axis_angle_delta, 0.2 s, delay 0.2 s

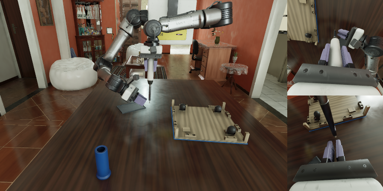R 480 -170 90, 15 85 -51, 98 -18 0, 9. L 490 -135 266, 3 -1 -100, -14 -99 1, 30. Base. Camera 1295 -159 466, -92 -1 -39, -1 100 1

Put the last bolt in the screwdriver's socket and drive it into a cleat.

right position: -1.0 -6.1 6.2; rotation: -0.56 0.59 0.59 0.1; gripper: 1.0
left position: 1.8 1.6 0.1; rotation: -0.04 0.02 1.00 0.8; gripper: 0.1
base: 0.0 0.0 0.0
